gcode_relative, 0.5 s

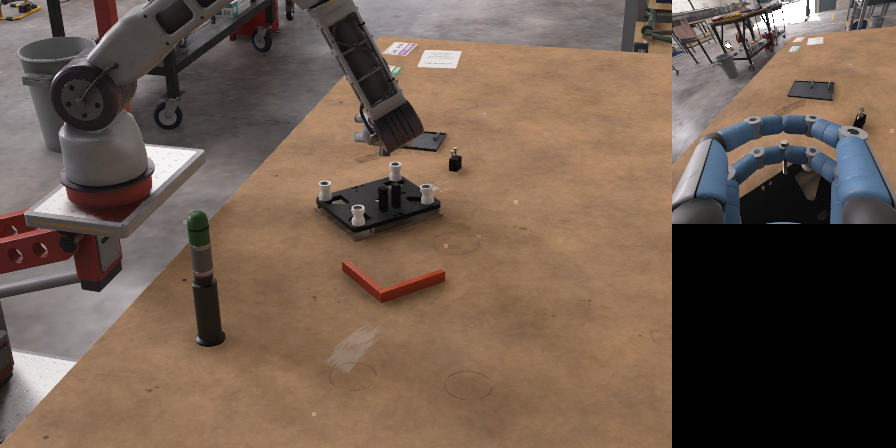R 740 304 137, -35 84 -41, 94 32 -13, 0, tips 18 -6 129, 18 5 128, -18 7 129, -18 -7 129. Base. Camera 1271 -1524 928, -29 84 -46, 95 31 -4

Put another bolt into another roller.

G91 G1 X3.9 Y-112.1 Z11.2 A17.7 B1.3 C5.3 S0.0
